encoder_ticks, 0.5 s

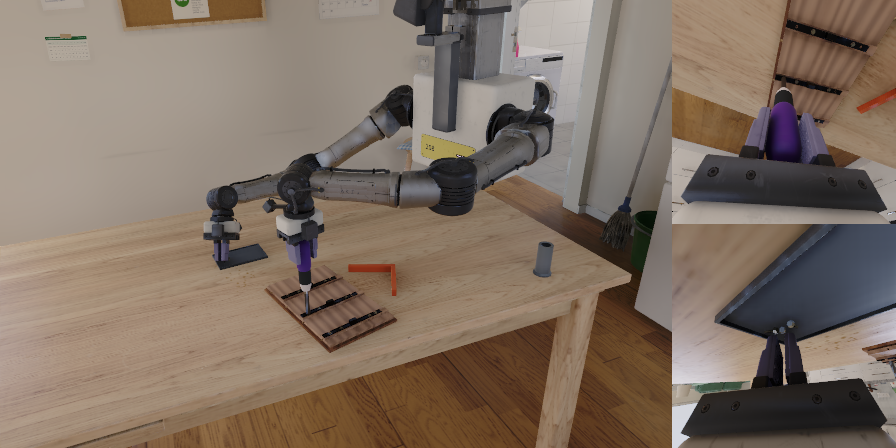R joints 49 28 -31 57 62 -73 135, 695 -307 27, 32 39 -86, -77 64 0, 7. L joints 86 16 -85 63 86 -92 -42, 653 88 187, 0 -1 -100, -100 -2 0, 34. Torso joints 434. Base. Camera 1193 999 763, -52 -74 -43, -81 59 -4
2605,2365,1696,2694,2751,1214,3584,7,3030,2227,1082,2762,3024,1002,1571,34,434,0,0,2048

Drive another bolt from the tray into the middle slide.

2602,2366,1696,2698,2751,1214,3586,12,3026,2228,1079,2767,3017,1009,1575,1,434,0,0,2048
